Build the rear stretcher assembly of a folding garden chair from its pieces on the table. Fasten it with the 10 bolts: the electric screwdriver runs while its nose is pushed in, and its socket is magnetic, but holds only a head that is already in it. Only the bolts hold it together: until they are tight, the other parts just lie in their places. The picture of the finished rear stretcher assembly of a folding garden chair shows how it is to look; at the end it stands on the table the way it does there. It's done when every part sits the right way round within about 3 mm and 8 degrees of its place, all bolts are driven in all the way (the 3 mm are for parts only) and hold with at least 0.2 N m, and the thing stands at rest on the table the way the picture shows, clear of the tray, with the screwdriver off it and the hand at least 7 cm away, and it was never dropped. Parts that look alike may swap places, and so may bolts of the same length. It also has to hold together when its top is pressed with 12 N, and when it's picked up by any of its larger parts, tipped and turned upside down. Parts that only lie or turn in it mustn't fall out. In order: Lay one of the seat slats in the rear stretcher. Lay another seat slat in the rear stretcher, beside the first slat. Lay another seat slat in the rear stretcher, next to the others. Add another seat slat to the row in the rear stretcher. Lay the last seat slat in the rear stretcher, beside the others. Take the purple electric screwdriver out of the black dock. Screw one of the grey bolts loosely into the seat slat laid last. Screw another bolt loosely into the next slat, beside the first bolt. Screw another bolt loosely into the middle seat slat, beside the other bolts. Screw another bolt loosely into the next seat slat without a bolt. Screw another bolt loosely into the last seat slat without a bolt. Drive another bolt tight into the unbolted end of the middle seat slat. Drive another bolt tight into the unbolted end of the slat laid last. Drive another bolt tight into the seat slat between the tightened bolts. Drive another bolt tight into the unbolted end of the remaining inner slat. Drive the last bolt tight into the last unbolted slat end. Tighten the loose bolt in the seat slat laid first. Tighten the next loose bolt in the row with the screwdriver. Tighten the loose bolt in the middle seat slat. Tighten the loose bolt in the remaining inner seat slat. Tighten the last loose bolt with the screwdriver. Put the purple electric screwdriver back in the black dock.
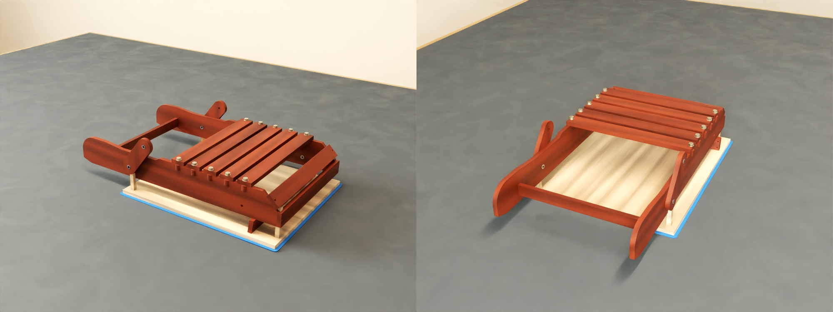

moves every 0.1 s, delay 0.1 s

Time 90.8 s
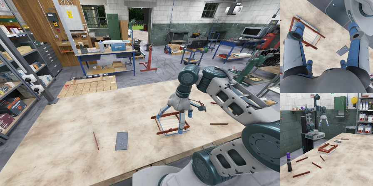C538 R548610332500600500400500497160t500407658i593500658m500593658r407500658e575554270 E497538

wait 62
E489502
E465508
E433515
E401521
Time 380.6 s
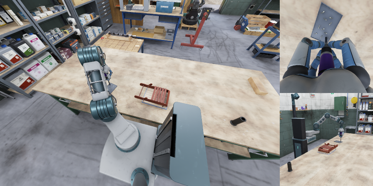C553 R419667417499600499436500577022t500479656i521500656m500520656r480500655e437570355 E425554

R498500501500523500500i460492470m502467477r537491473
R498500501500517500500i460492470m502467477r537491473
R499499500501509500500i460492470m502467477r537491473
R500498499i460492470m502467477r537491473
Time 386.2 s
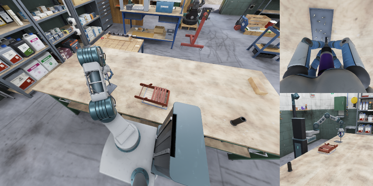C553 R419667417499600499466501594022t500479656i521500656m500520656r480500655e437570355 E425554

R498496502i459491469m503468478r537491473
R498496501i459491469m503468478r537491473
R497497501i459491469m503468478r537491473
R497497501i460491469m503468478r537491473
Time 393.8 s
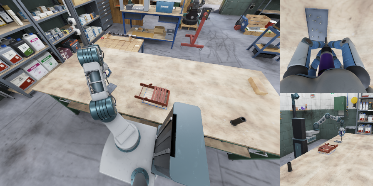C553 R415664419498600499466500594022t500479656i521500656m500520656r480500655e435571356 E425554

Rt501524486i460490469m503469479r536490473
Ri460490469m503469479r536490473
Ri459490469m503469480r536490474
Ri459490469m503469480r536490474
Ri459490469m503469480r536490474
Ri459490469m503469480r536490474
Ri459490469m503469480r536490474
Ri459490469m503469480r536490474
R501499500i459490469m503469480r536490474
Ri459490469m503469480r536490474
Ri459490469m503469480r536490474
Ri459490469m503469480r536490474
Ri459490469m503469480r536490474
Ri459490469m503469480r536490474
Ri459490469m503469480r536490474
Ri459490469m503469480r536490474
Ri459490469m503469480r536490474
Ri459490469m503469480r536490474
Ri459490469m503469480r536490474
Ri459490469m503469480r536490474
Ri459490469m503469480r536490474
Rt501525486i459490469m503469480r536490474
Rt501525486i459490469m503469480r536490474
Ri459490469m503469480r536490474
Rt501524487i459490469m503469480r536490474
Rt501524487i459490469m503469480r536490474
Ri459490469m503469480r536490474
Rt501525486i459490469m503469480r536490474
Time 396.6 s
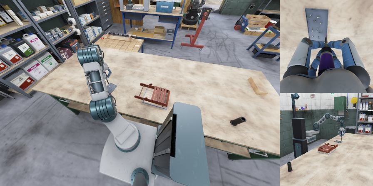C553 R415664419498600499466500594022t500479656i521500656m500520656r480500655e436571356 E425554

Rt501525486i459490469m503469480r536490474
Rt501524486i459490469m503469480r536490474
Rt501524487i459490469m503469480r536490474
Ri459490469m503469480r536490474
Rt501525486i459490469m503470480r536490474
Rt501525486i459490469m503470480r536490474
Rt501524486i459490469m503470480r536490474
Rt501524487i459490469m503469480r536490474
Rt501524486i459490469m503470480r536490474
Rt501525486i459490469m503470480r536490474
Rt501525486i459490469m503470480r536490474
Rt501524486i459490469m503470480r536490474
Ri459490469m503470480r536490474
Rt501524486i459490468m503470480r536490474
Rt501525486i459490469m503470480r536490474
Rt501525486i459490469m503470480r536490474
Rt501524486i459490469m503470480r536490474
Rt501524486i459490468m503470480r536490474
Rt501524486i459490468m503470480r536490474
Rt501525486i459490469m503470480r536490474
Rt501525486i460490469m503470480r536490474
Rt501524486i459490469m503470480r536490474
Rt501524486i459490468m503470480r536490474
Rt501524486i459490468m503470480r536490474
Rt501525486i459490469m503470480r536490474
Rt501525486i460490469m503470480r536490474
Rt501524486i459490469m503470480r536490474
Rt501524486i459490468m503470480r536490474
Rt501524486i459490468m503470480r536490474
Rt501525486i459490468m503470480r536490474
Rt501525486i460490469m503470480r536490474
Rt501524486i460490469m503470480r536490474
Rt501524486i459490468m503470480r536490474
Rt501524486i459490468m503470480r535490474
Rt501525486i459490468m503470480r535490474
Rt501525486i459490469m503470480r536490474
Rt501524486i459490468m503470480r536490474
Rt501524486i459490468m503470480r536490474
Rt501524486i459490468m504470480r535490474
Rt501525486i460490469m504470480r535490474
Rt501525486i459490469m504470481r535490474
Rt501524486i459490468m504470480r535490474
Rt501524486i459490468m504470480r535490474
R501499499t501524486i459490468m504470480r535490474
Rt501525486i459490468m504470480r535490474
Rt501525486i459490469m504470481r535490475
Rt501524486i459490468m504470480r535490474
Rt501524486i459490468m504470480r535490474
Rt501524486i459490468m504470480r535490474
Rt501525486i459490469m504470481r535490475
Rt501525486i459490469m504470481r535490475
Rt501525486i459490468m504470480r535490474
Rt501524486i459490468m504470480r535490474
Rt501524486i459490468m504470480r535490474
R499499500t501524486i459490468m504470480r535490474
Rt501525486i459490469m504470481r535490475
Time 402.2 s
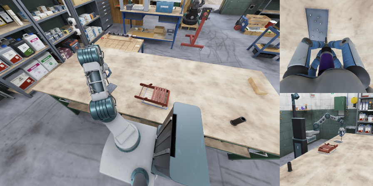C553 R415664419498600499466500594022t500479656i521500656m500520656r480500655e436571356 E425554

Rt501525486i459490469m504470481r535490475
Rt501524486i459490468m504470480r535490474
Rt501524486i459490468m504470480r535490474
Rt501524486i459490468m504470480r535490474
Rt501525486i459490469m504470481r535490475
Rt501525486i459490469m504470481r535490475
Rt501525486i459490469m504470481r535490475
Rt501524486i459490468m504470480r535490474
Rt501524486i459490468m504470480r535490474
Rt501524486i459490468m504470481r535490474
Rt501525486i459490469m504470481r535490475
Rt501525486i459490469m504470481r535490475
Rt501525486i459490469m504470481r535490475
Rt501524486i459490468m504470480r535490474
Rt501524486i459490468m504470480r535490474
Rt501524486i459490468m504470481r535490474
Rt501525486i459490469m504470481r535490475
Rt501525486i459490469m504470481r535490475
R501500500t501525486i459490469m504470481r535490475
Rt501524486i459490468m504470480r535490474
Rt501524486i459490468m504470480r535490474
